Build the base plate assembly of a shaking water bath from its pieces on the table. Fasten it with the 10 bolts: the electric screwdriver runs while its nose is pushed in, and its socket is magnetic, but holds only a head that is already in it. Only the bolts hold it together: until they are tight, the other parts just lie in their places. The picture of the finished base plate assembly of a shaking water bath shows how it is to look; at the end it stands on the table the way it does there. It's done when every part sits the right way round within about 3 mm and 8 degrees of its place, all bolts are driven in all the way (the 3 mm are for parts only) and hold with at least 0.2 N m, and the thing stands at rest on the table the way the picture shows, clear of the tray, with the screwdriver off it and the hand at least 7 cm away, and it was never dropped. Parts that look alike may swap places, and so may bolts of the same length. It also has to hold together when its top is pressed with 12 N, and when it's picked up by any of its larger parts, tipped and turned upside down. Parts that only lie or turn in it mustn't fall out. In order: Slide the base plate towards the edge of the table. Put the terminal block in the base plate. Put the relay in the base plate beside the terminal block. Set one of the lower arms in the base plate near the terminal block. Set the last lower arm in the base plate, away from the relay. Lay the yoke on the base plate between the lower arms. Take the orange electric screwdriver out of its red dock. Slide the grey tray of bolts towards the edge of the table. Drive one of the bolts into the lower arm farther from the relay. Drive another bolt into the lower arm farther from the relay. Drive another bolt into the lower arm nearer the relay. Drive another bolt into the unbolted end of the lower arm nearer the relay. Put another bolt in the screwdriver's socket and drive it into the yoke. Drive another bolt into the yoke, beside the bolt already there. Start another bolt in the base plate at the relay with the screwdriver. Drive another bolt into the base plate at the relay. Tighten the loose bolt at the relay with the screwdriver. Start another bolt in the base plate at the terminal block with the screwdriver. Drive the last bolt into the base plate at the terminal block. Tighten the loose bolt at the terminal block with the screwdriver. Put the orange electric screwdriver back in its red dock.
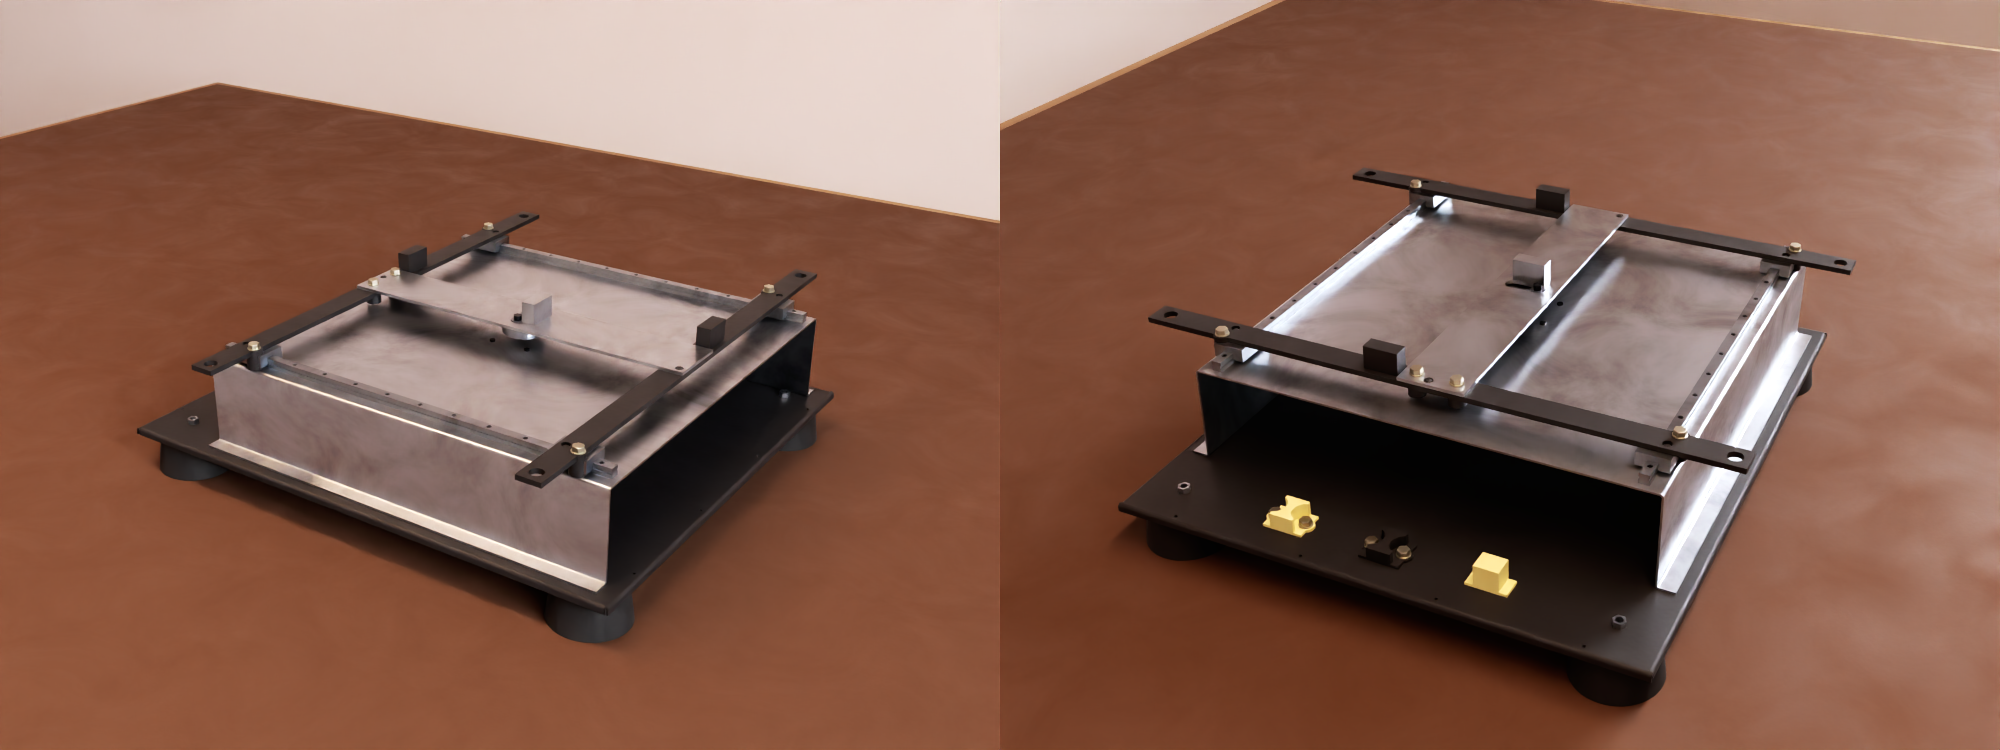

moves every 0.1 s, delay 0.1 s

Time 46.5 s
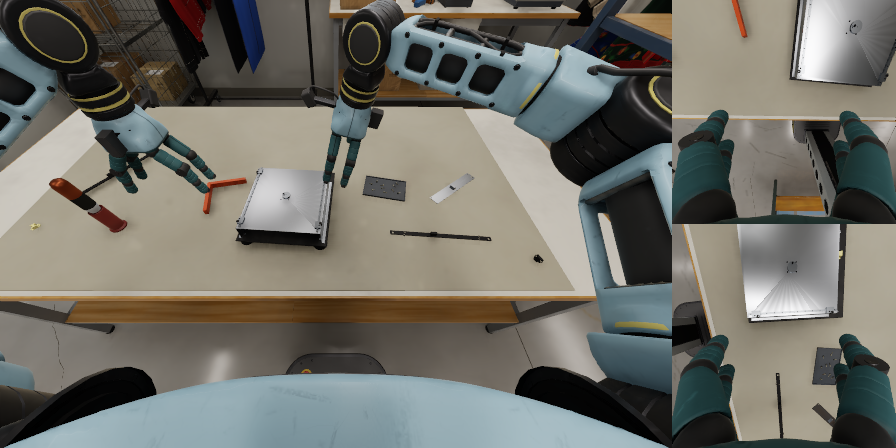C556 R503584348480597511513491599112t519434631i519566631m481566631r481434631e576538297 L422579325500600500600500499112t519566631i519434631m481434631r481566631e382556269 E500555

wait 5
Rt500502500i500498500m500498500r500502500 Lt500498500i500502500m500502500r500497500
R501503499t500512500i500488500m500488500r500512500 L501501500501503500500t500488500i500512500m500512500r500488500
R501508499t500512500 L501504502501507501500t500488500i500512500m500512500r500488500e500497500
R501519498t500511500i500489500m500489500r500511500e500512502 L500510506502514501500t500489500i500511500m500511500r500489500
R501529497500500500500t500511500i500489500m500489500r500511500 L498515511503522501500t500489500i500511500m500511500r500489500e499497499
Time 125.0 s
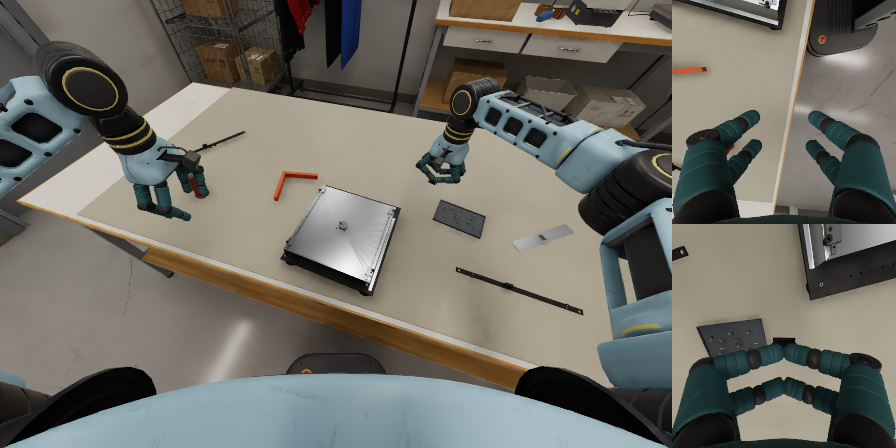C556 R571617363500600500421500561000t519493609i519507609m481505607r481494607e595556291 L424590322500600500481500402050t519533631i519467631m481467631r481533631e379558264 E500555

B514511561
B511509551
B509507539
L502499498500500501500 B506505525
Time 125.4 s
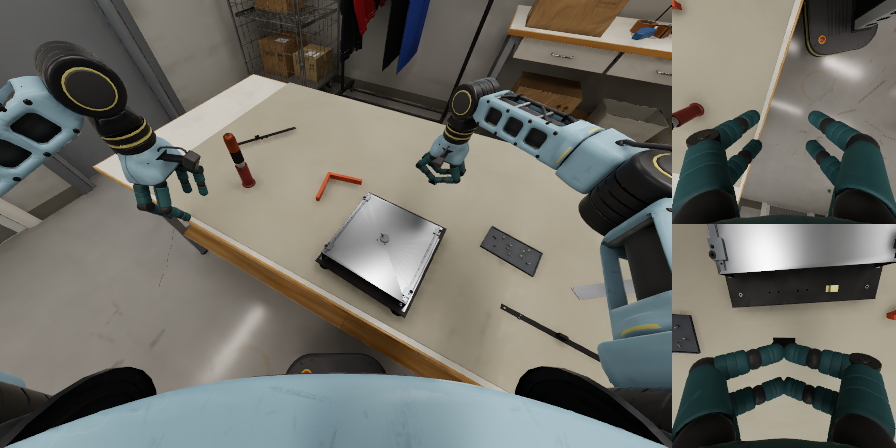C556 R571617363501600500421500561000t519493609i519507609m481505607r481494607e596556290 L425590322500600500481500402050t519533631i519467631m481467631r481533631e380558264 E500555

hold
L502499499
hold
hold
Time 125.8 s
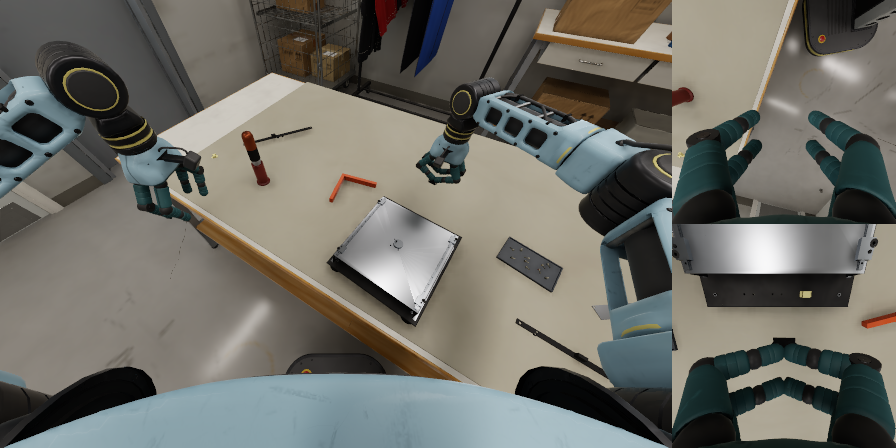C556 R571617363500600500421500561000t519493609i519507609m481505607r481494607e596556291 L425590322500600500481500402050t519533631i519467631m481467631r481533631e379558265 E500555

hold
hold
hold
hold
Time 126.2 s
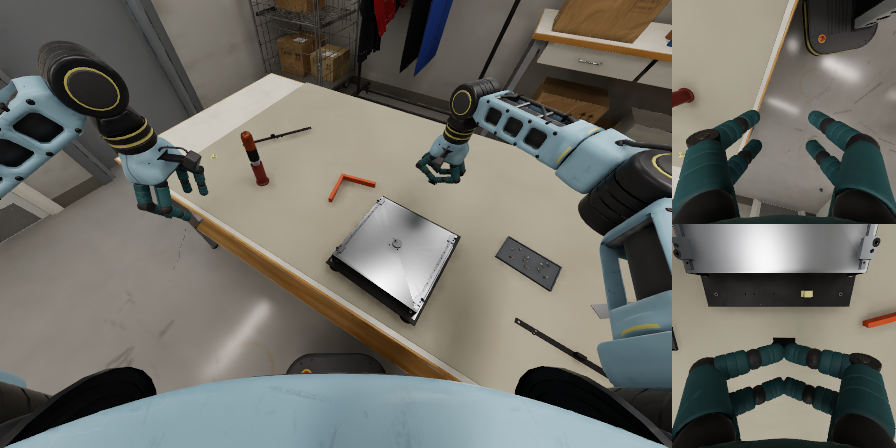C556 R571617363500600500421500561000t519493609i519507609m481505607r481494607e596556291 L424590322500600500481500402050t519533631i519467631m481467631r481533631e379558265 E500555

hold
hold
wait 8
R501503498
R501506498
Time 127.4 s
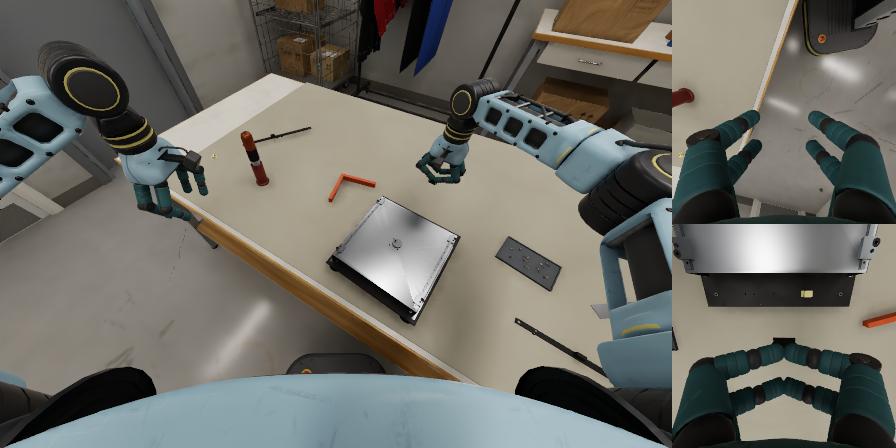C556 R571617363500600500421500561000t519493609i519507609m481505607r481494607e596556291 L424590322500600500481500402050t519533631i519467631m481467631r481533631e379558265 E500555

R502513498
R502518498
R503525497
R503529497
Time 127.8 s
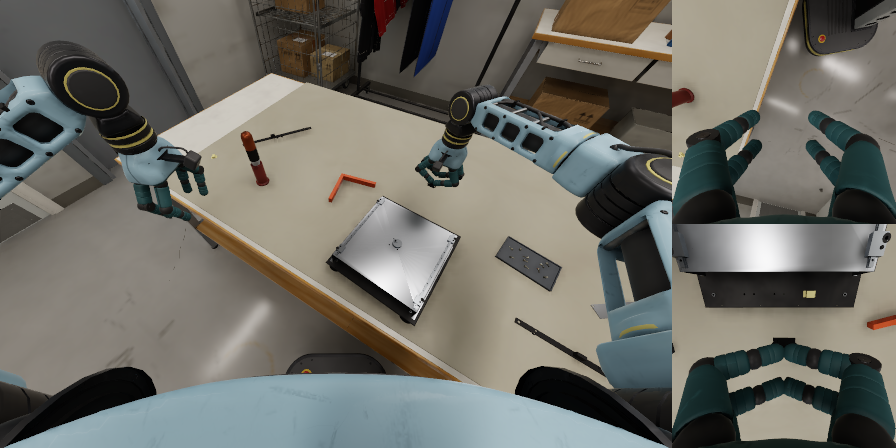C556 R572622363500600500421500561000t519493609i519507609m481505607r481494607e596559291 L424590322500600500481500402050t519533631i519467631m481467631r481533631e379558265 E500555

R503532496
R503533497
R503531498
R503527498
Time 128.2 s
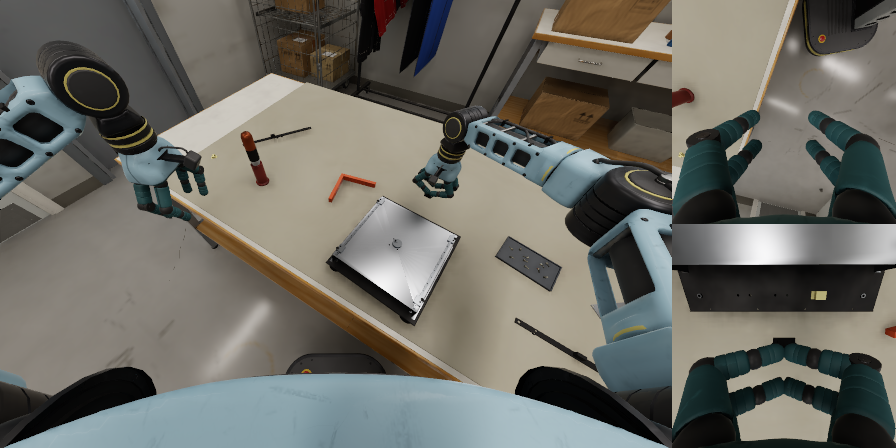C556 R573633362500600500421500561000t519493609i519507609m481505607r481494607e595564291 L424590322500600500481500402050t519533631i519467631m481467631r481533631e379558265 E500555

R503519499
R502512499
hold
R500502498
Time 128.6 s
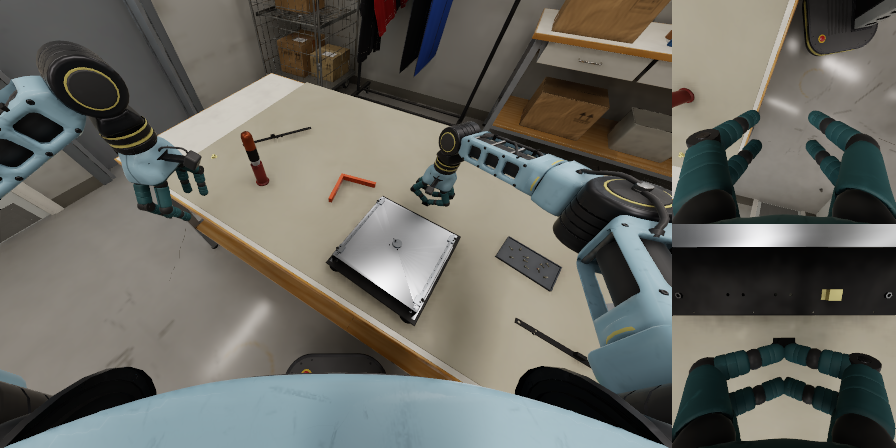C556 R574640362500600500421500561000t519493609i519507609m481505607r481494607e594566291 L424590322500600500481500402050t519533631i519467631m481467631r481533631e379558265 E500555

hold
hold
hold
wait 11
Ri500491494
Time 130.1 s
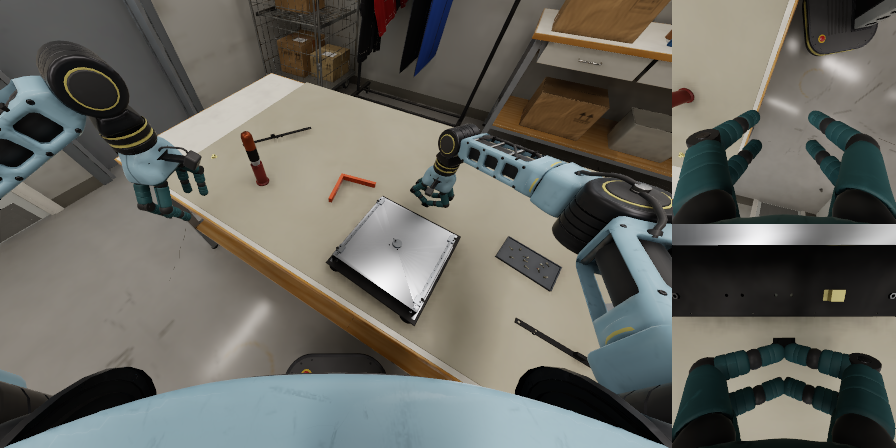C556 R574640362500600500421500561000t519493609i519507609m481505607r481494607e594566291 L424590322500600500481500402050t519533631i519467631m481467631r481533631e379558265 E500555

hold
hold
hold
Ri500491493
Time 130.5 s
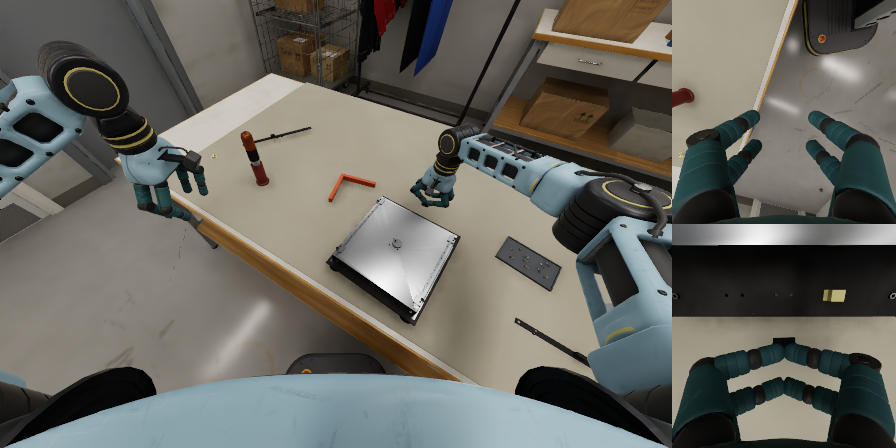C556 R574640362500600500421500561000t519493609i519507610m481505607r481494607e594566291 L424590322500600500481500402050t519533631i519467631m481467631r481533631e379558265 E500555

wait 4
R499500498t500505496
R497501495
R494503490
R490505484e507498496
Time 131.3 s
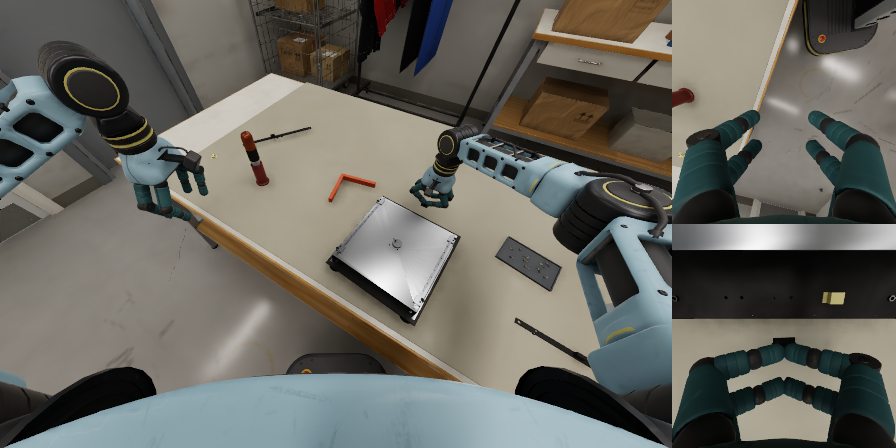C556 R573641362500600500421500561000t519493609i519507610m481505607r481494607e594566290 L424590322500600500481500402050t519533631i519467631m481467631r481533631e379558265 E500555

R487508480
R486509479500501501500
R489510483
R493509489
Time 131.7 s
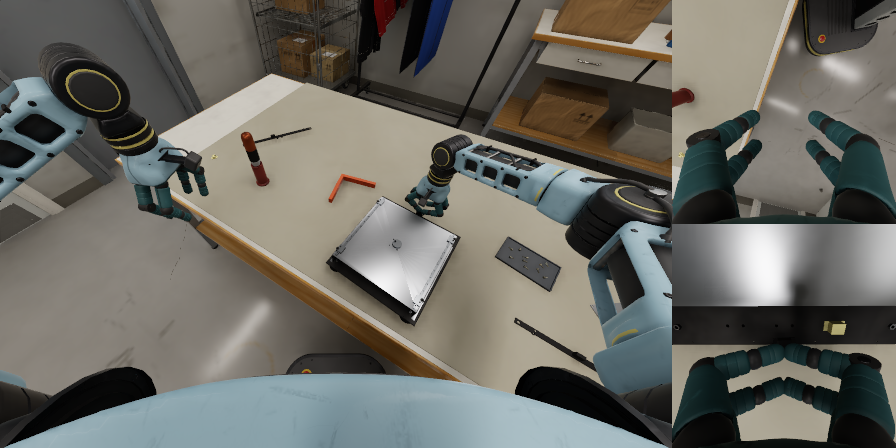C556 R568644355500600501421500561000t519493609i519507610m481505607r481494607e598567288 L424591322500600500481500402050t519533631i519467631m481467631r481533631e379558265 E500555

R496508494
R498506496
R499504498
R501502499
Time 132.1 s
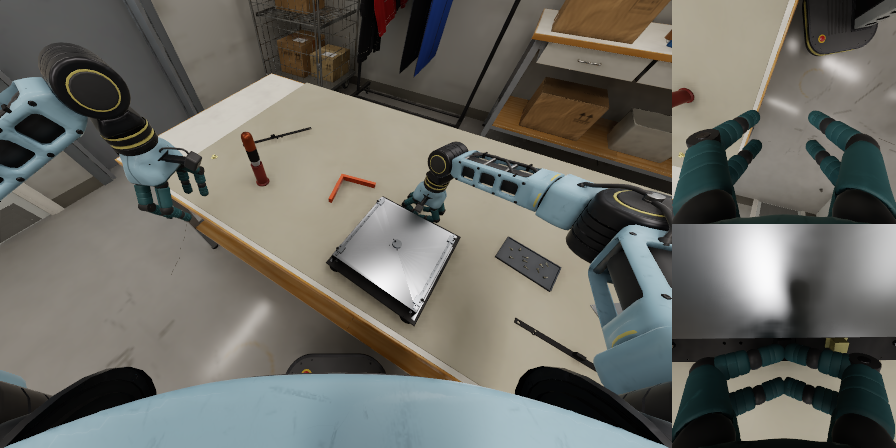C556 R567647354500600500421500561000t519493609i519507610m481505607r481494607e598568287 L424591322500600500481500402050t519533631i519467631m481467631r481533631e379558265 E500555

R501502499
R500502499i500490492
hold
hold
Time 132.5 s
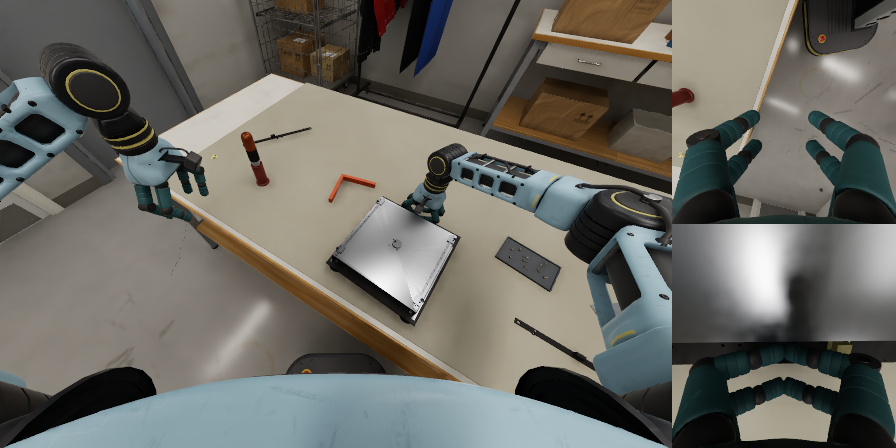C556 R567648354500600500421500561000t519493609i519507609m481505607r481494607e598568288 L424591322500600500481500402050t519533631i519467631m481467631r481533631e379558265 E500555

hold
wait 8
Rt500503498i500495496m500497498r500503498
Rt500499500i500499500m500499500r500500501
Rt500498500i500502500m500502500r500498500
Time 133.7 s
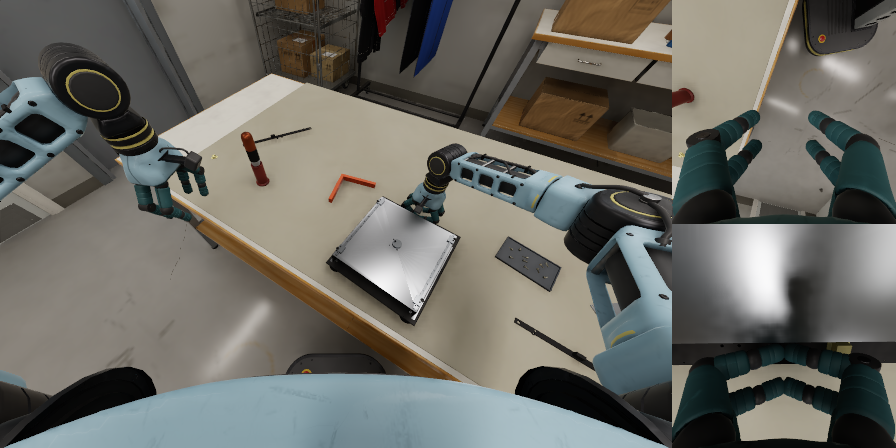C556 R567648354500600500421499561000t519493609i519507609m481505607r481494607e598568288 L424591322500600500481500402050t519533631i519467631m481467631r481533631e379558265 E500555

Rt500495500i500505500m500504500r500496500
Rt500492500i500509500m500508500r500493500
Rm500508501r500493501
Rm500507501r500494501
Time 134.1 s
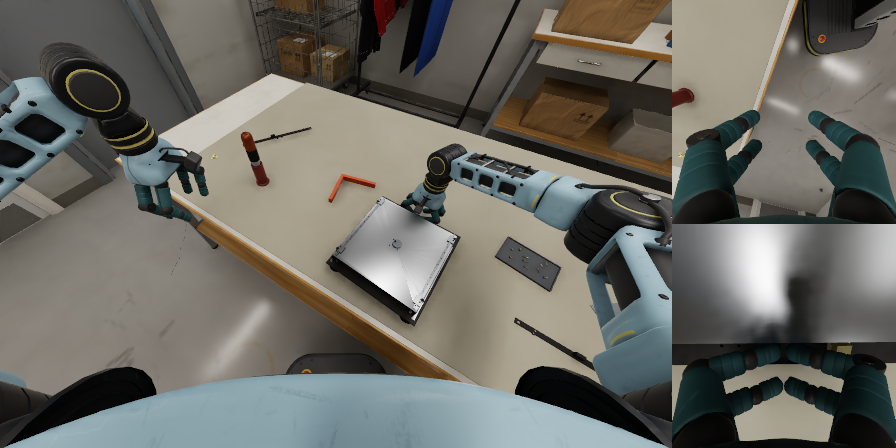C556 R567648354500600500421500561007t519488609i519511609m481509608r481490608e598568287 L424591322500600500481500402050t519533631i519467631m481467631r481533631e379558265 E500555

hold
hold
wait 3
R500498499
R500496499
